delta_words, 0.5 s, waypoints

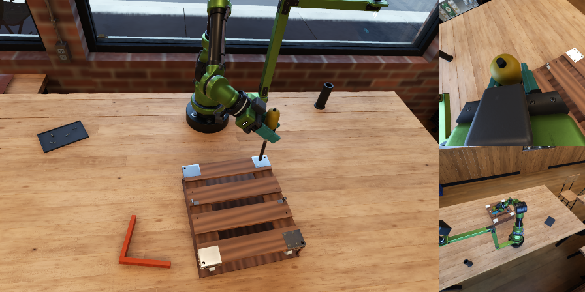R 200 554 565, 81 58 -9, -12 3 -99, 40. Camera 778, 6 74 67, 100 -8 0

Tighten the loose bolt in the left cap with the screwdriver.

R left 5 down 1 near 10 cw 1 close 16
